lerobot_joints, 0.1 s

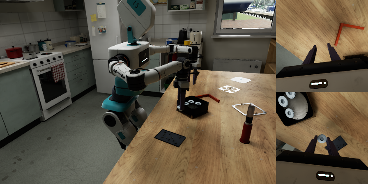R joints 89 48 -83 107 -89 96 34, 445 -214 131, 0 0 -100, 43 -90 1, 41. L joints 81 57 -77 107 87 -96 104, 442 277 108, 0 -1 -100, 82 -58 0, 49. Torso joints 297. Base. Camera 602 -1221 650, -36 85 -39, 93 37 -5
{"right_j1.pos": 88.8, "right_j2.pos": 48.0, "right_j3.pos": -83.3, "right_j4.pos": 106.9, "right_j5.pos": -89.4, "right_j6.pos": 95.9, "right_j7.pos": 33.5, "right_grip.pos": 32, "left_j1.pos": 80.6, "left_j2.pos": 57.3, "left_j3.pos": -77.3, "left_j4.pos": 107.3, "left_j5.pos": 86.7, "left_j6.pos": -95.9, "left_j7.pos": 103.9, "left_grip.pos": 38, "t1.pos": 297.0, "forward.pos": 0.0, "left.pos": 0.0, "turn_left.pos": 0.0}

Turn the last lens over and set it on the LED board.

{"right_j1.pos": 88.9, "right_j2.pos": 39.6, "right_j3.pos": -83.0, "right_j4.pos": 103.0, "right_j5.pos": -89.8, "right_j6.pos": 95.9, "right_j7.pos": 18.9, "right_grip.pos": 1, "left_j1.pos": 78.9, "left_j2.pos": 64.1, "left_j3.pos": -76.2, "left_j4.pos": 105.8, "left_j5.pos": 86.5, "left_j6.pos": -94.8, "left_j7.pos": 102.1, "left_grip.pos": 43, "t1.pos": 297.2, "forward.pos": -0.1, "left.pos": 0.0, "turn_left.pos": 0.0}
